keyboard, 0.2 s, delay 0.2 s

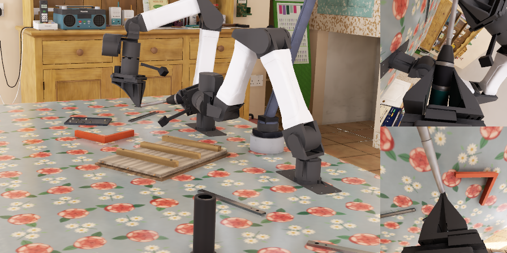R -157 377 1970, -8 99 -8, -40 -10 -91, 1. L -20 346 1913, -21 -3 98, -31 -94 -10, 34. Camera 473, 0 22 98, 100 -2 0

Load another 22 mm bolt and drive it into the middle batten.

R> a1 r3 x1 L> r1 x10
